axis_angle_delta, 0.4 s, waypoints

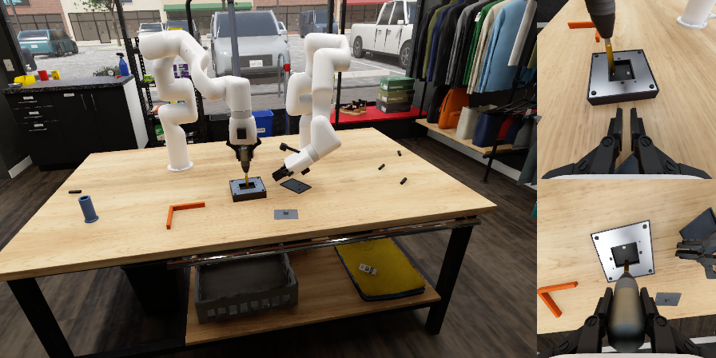R 414 -31 178, 0 0 -100, 17 99 0, 36. L 395 105 66, -8 -85 -52, -100 9 0, 10. Camera 1522 -112 629, -88 14 -45, 17 98 -4

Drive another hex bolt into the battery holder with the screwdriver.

right position: 0.1 0.2 0.0; gripper: 0.0
